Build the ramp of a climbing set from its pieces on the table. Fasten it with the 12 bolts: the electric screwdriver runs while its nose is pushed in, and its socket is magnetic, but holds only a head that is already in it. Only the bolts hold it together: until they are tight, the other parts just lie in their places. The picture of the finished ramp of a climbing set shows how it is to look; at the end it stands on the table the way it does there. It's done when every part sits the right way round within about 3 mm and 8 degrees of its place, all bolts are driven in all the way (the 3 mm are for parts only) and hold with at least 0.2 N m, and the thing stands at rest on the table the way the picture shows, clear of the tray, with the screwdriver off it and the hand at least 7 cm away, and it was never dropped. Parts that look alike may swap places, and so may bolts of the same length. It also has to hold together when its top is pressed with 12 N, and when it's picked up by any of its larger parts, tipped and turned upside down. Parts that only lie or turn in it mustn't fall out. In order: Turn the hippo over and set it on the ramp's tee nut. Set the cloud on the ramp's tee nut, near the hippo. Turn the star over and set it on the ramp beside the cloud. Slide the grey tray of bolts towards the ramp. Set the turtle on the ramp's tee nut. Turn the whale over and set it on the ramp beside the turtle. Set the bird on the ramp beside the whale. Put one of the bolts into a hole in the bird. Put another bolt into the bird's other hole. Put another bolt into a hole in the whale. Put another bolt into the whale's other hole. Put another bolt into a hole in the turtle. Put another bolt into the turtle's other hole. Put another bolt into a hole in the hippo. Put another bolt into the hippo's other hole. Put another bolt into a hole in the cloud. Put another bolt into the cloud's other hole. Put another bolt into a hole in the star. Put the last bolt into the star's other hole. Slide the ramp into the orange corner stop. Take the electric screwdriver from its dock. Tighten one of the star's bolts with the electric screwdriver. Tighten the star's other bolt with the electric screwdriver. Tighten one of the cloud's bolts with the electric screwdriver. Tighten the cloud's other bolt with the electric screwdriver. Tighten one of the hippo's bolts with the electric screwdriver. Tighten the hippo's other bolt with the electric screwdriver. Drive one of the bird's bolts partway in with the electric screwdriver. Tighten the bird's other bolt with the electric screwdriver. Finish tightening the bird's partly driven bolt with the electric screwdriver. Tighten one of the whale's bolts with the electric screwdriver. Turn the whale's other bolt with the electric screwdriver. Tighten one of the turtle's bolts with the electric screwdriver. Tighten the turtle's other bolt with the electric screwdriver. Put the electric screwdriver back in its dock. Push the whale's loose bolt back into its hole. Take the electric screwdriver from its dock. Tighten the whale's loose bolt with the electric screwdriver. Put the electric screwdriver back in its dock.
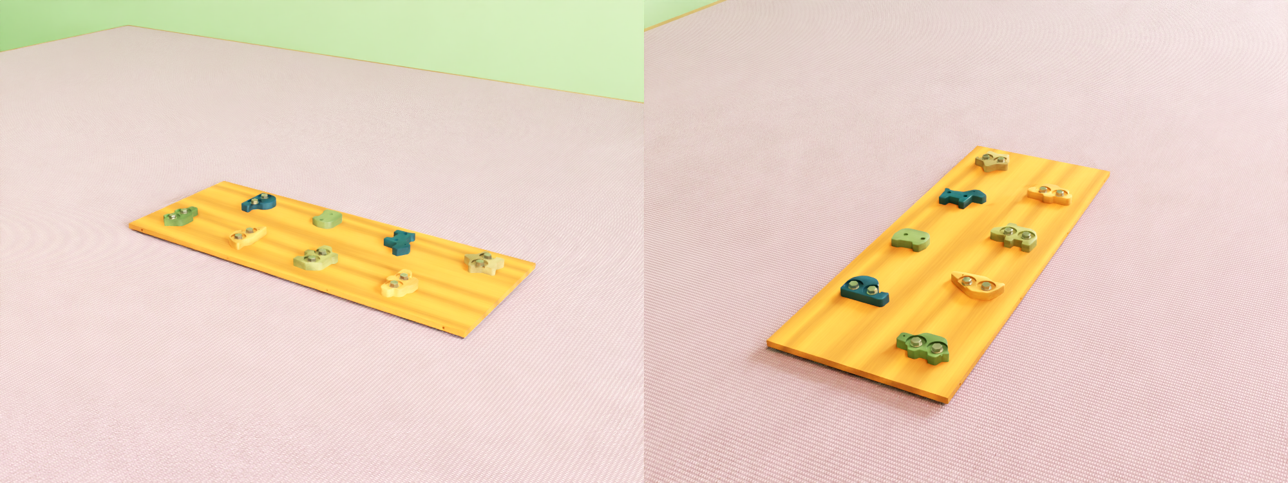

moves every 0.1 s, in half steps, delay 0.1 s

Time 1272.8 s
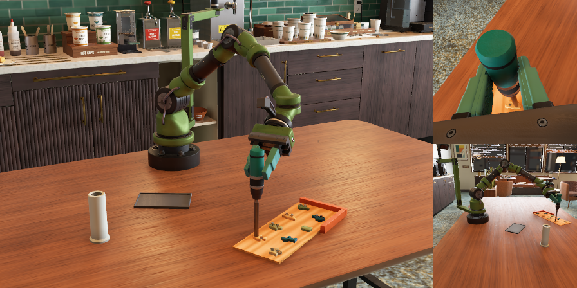C518 R522611538462552424411501545032e514549646

hold
hold
hold
R502504505499500502500
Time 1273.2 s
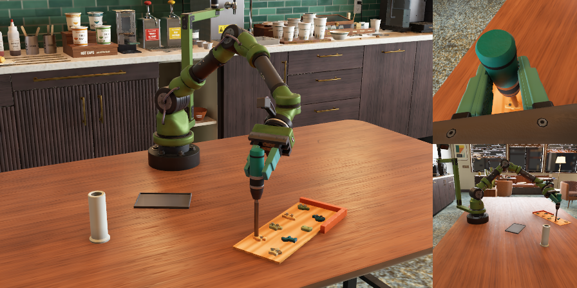C518 R522611538462552424411501545032e514549646

R505500512496500504500
R513502522487500507500
R521504530482500513500e535520533
R529508537478500518500
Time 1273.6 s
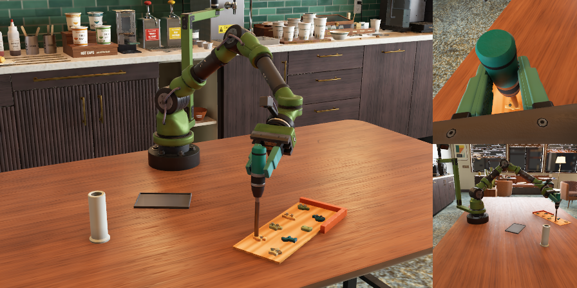C518 R524610541460543419411500545032e519551652

R530512539476502517500
R527514540476500517500
R525516539476500517500
R524520537476500517500
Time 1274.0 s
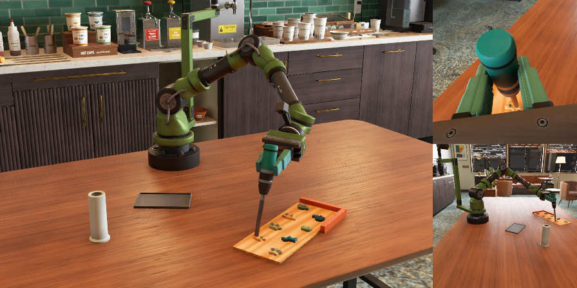C518 R530611549455519413411496545032e530562662

R522520533479500516500
R513510522488500510500
R504498509
R496486498506502496500
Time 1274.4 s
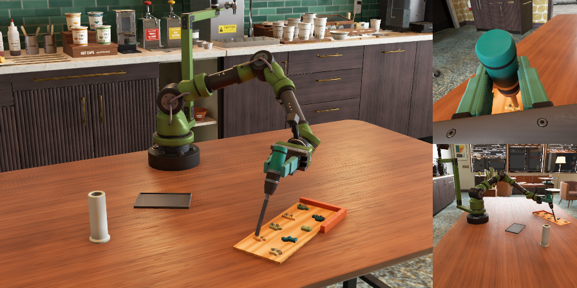C518 R534614554454502411411493546032e535571666

R495478493510500494500
R492468489515500487500
R494466490521500484500
R498472495524500483500
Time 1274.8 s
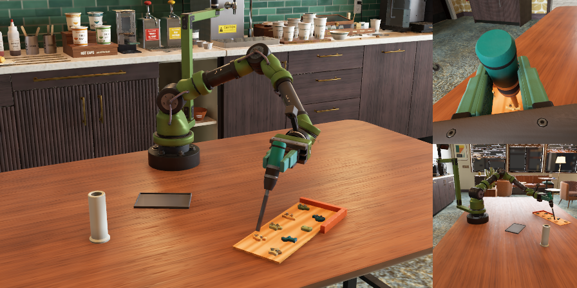C518 R533609553454514413411495546032e529559664

R502482501526500484500
R504490504526500484500
R504494502525500481500
R500496496525500481500
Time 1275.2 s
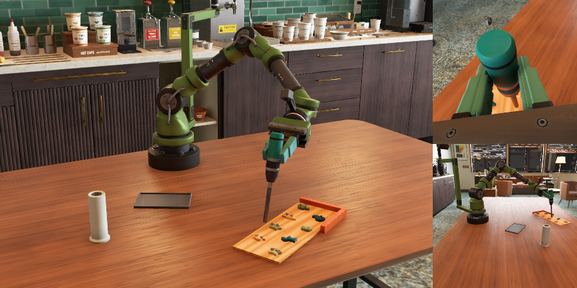C518 R533606553457535417411497545032e522551661

R496498491524500483500
R496500494514500489500
R499500497
R500502500
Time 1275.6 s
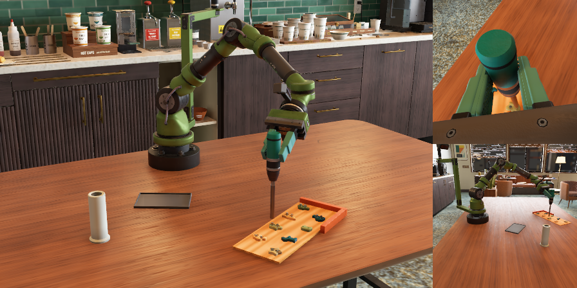C518 R532605552462553424411501545032e515545656

R500502500
hold
hold
hold
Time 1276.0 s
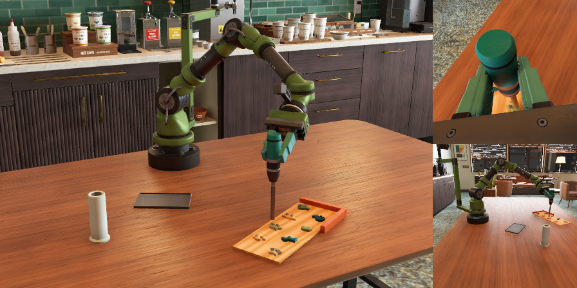C518 R533606552462553424411501545032e515545656

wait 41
R500502500
R500508500
R497514501
R499514502
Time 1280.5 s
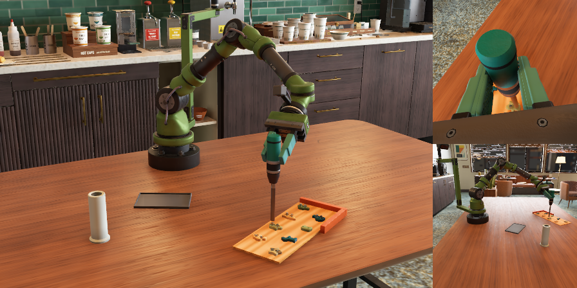C518 R532607552462553424411501545032e516545656

R499510502
R499512502
R499512502502500501500
hold
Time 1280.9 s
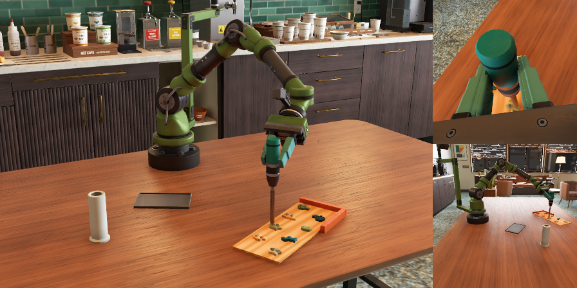C518 R532609552462552424411501545032e516546656

hold
R496510503
hold
R499510502
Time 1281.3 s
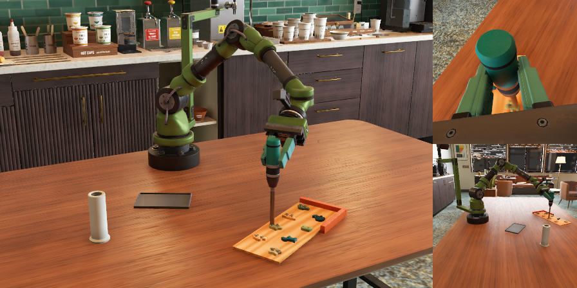C518 R532609552462552424411501545032e516546656

R499510502
hold
R498510504
hold
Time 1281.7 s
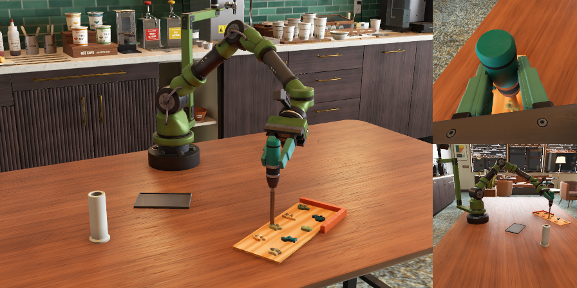C518 R532610552462552424411501545032e516546656

R497512501
hold
R496510503
R498510504
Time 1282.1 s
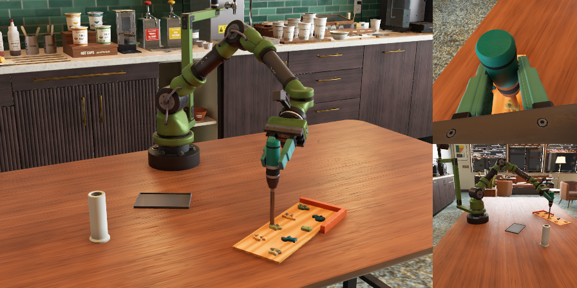C518 R532610552462552424411501545032e517546656

hold
R498512504
hold
hold
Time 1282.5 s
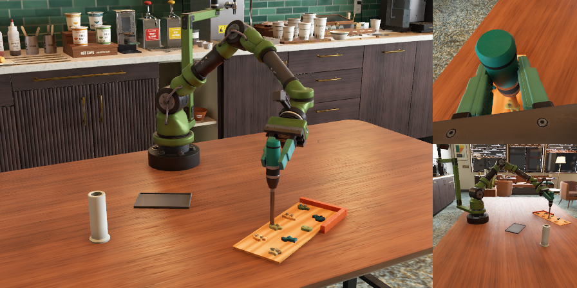C518 R532610552462552423411501545032e517546656

R497512501
hold
hold
hold
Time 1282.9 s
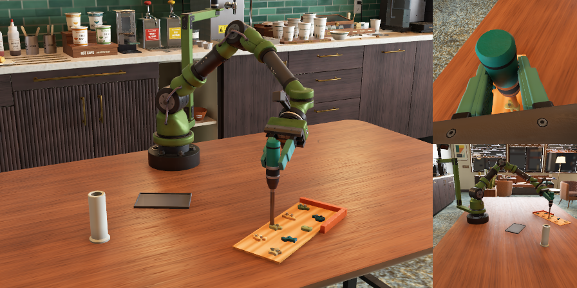C518 R532610552462552423411501545032e517546656

hold
hold
hold
Re495498493
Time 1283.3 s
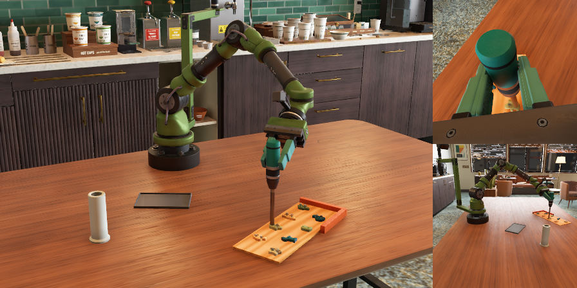C518 R532610552462552423411501545032e517546656

hold
R496510503
hold
R498512504
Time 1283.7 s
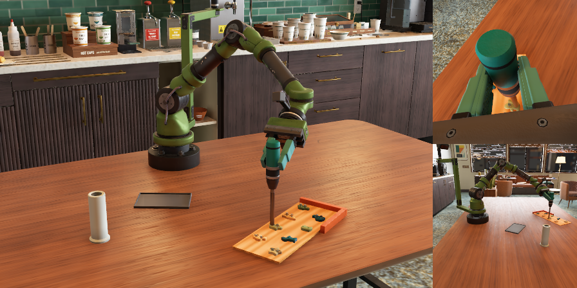C518 R532611552462552423411501545032e516546655

hold
hold
hold
hold
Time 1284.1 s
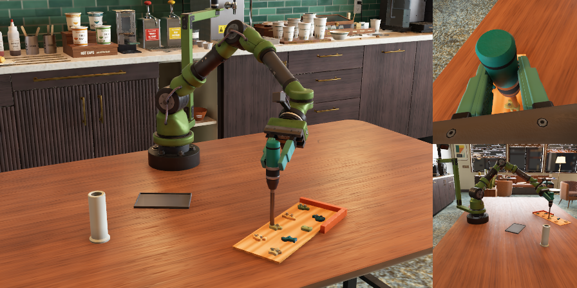C518 R532611552462552423411501545032e516546655

hold
R497512501
hold
hold
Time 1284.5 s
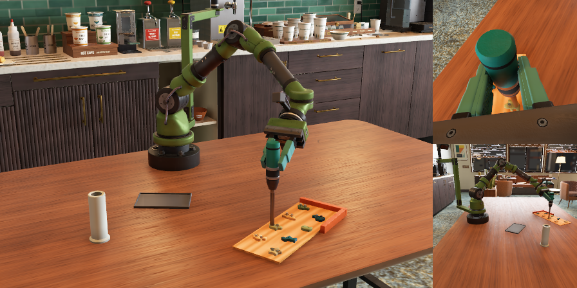C518 R532611552462552423411501545032e516546655

hold
R496512503
hold
hold
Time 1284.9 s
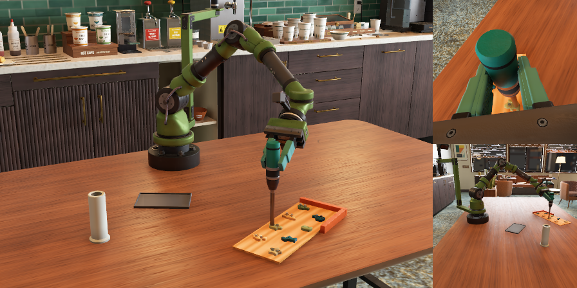C518 R532611552462552423411501545032e516546655

hold
hold
hold
hold
hold
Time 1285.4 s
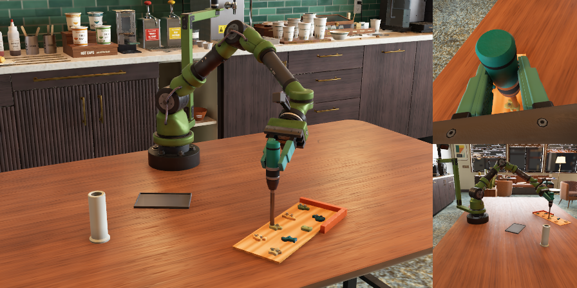C518 R532611552462552423411501545032e516546655

hold
hold
hold
hold
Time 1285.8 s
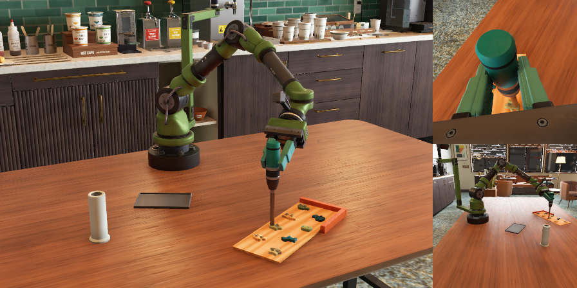C518 R532611552462552423411501545032e516546655

hold
hold
hold
hold
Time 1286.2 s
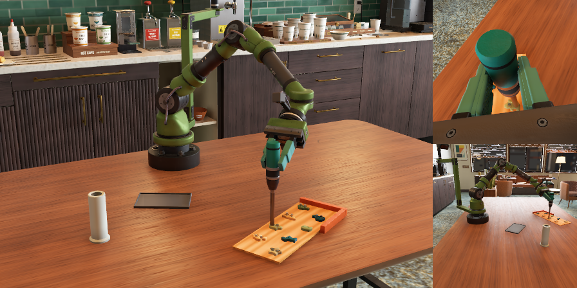C518 R532611552462552423411501545032e516546655

hold
hold
hold
hold
hold
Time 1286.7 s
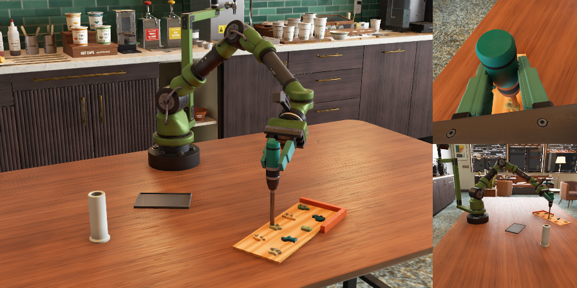C518 R532611552462552423411501545032e516546655

hold
hold
hold
hold
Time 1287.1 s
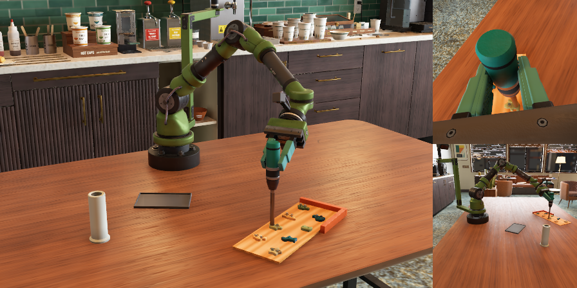C518 R532611552462552423411501545032e516546655

hold
R496506500504500500500
R493500496506500496500
R487500487513500491500
R481506475522502487500
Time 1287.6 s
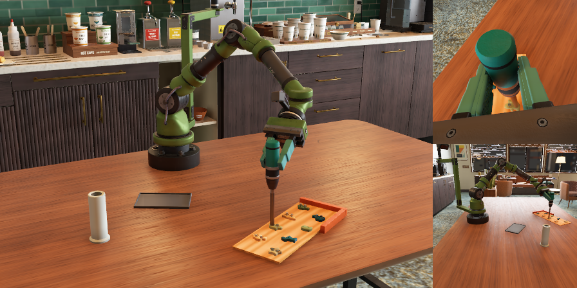C518 R531610551464555425411502545032e513544653

R478510469526502484500
R476514468527500482500
R474518467528498480500
R475520465528500480500
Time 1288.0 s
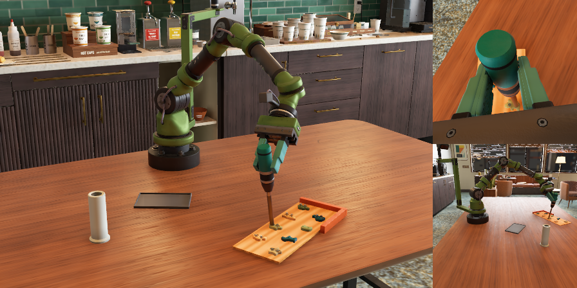C518 R526612544472573437411505546032e504543642

R475522465527500482500
R477524466527500482500
R483516476518500487500
R494502490
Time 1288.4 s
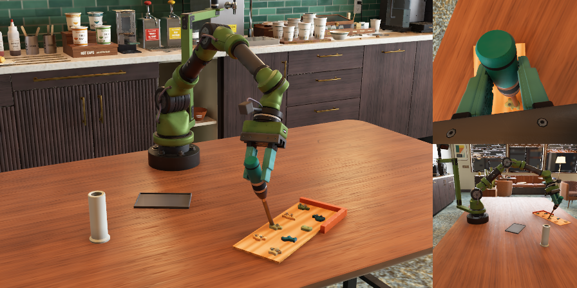C518 R521616537483587454412508548032e497547630

R502488501497500501500
R505478507493500505500
R514468516486500511500
R523460525479500516500
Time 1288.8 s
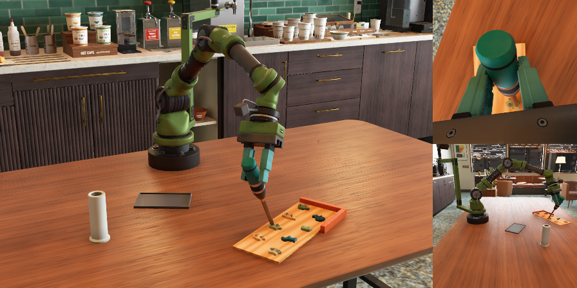C518 R521614537483587453412508547032e497546632

R530464529475500519500
R530476529473500518500
R530484529473500518500
R532488529475500519500
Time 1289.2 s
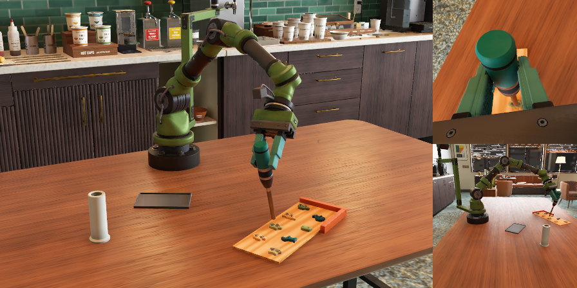C518 R528607544471572436411505546032e507543645

R531494531474500521500
R530498533474500521500
R522498524482500513500
R509500509
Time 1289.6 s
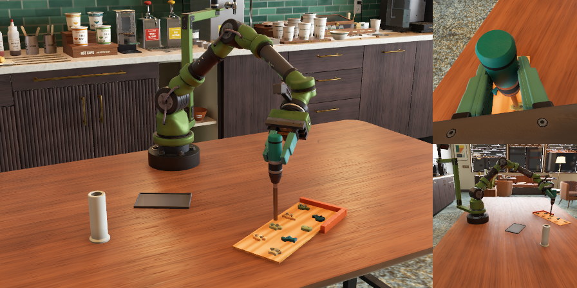C518 R535606550462553424411500545032e515546654

hold
R501502498
hold
hold
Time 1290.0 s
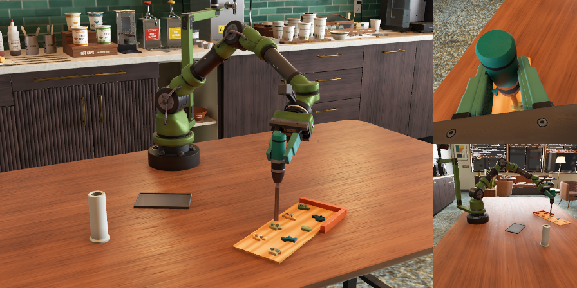C518 R535606551462552424411500545032e516546653

hold
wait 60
R502502501
R502504501
R503508499
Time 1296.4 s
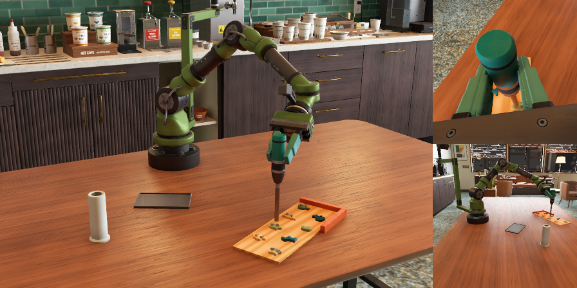C518 R535606551462552424411500545032e516547653

R501510498
R500510500
R499508502
R499506502
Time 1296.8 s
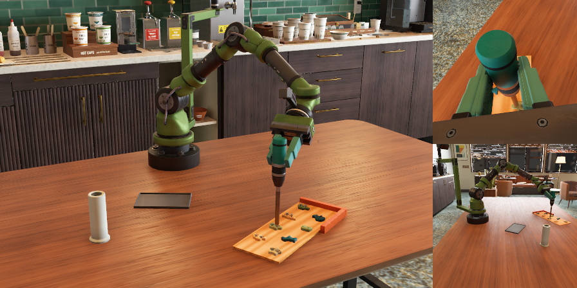C518 R536608550462552424411500545032e516547653

R502506501
R504506502
R504506504498500499500
hold
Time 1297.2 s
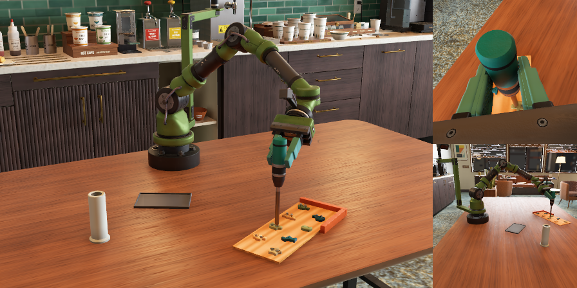C518 R536608551461552424411500545032e517548653

R503506504
hold
hold
hold
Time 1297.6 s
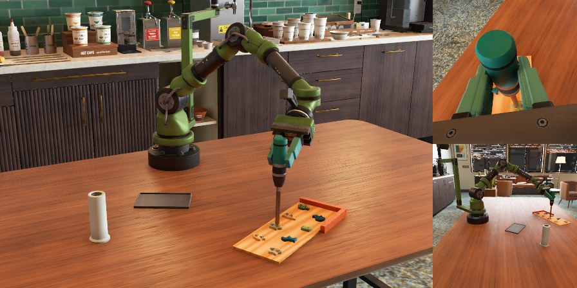C518 R536608551461551423411500545032e517548654

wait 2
R502508501
R500510500
R498510499
R499510502
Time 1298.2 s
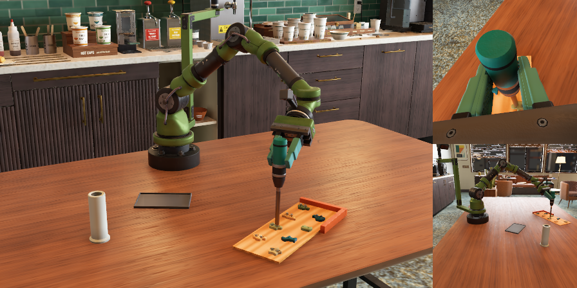C518 R536609551461551423411500545032e517548654

R501512503
hold
hold
R502512501
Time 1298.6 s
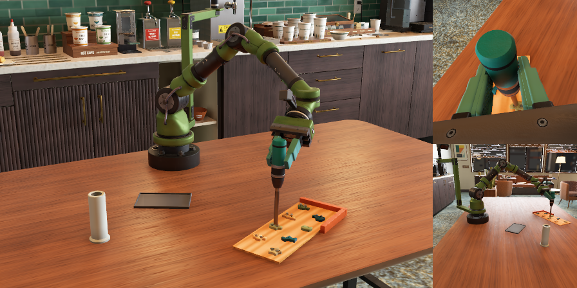C518 R535609551461551424411499545032e517548653

hold
hold
hold
R499510502
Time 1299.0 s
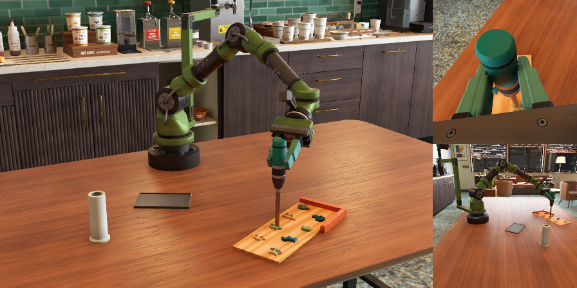C518 R536610551462551423411501545032e517548654

hold
R501512503
hold
hold
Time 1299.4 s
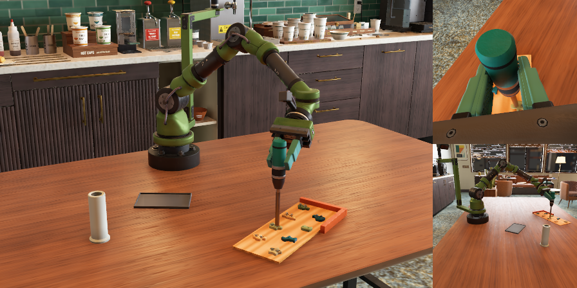C518 R536610551462551423411501545032e517548654

R499512502
hold
hold
R499512502
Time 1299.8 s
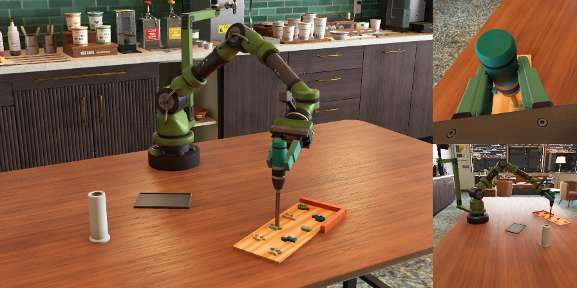C518 R536610551462551423411501545032e517548654

hold
hold
hold
hold
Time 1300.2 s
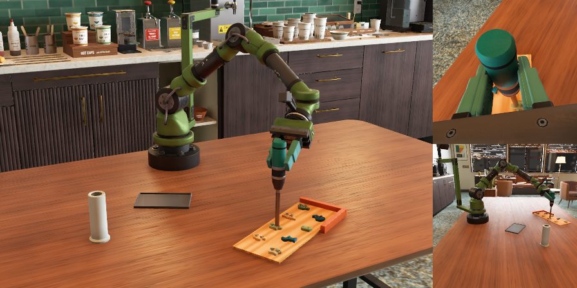C518 R536610551462551423411501545032e517548654

hold
hold
hold
hold
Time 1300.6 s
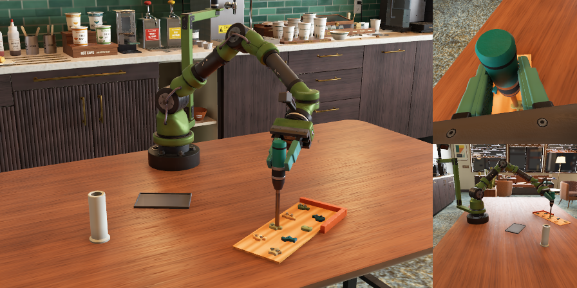C518 R536610551462551423411501545032e517548653

hold
R501512503
hold
R499512502
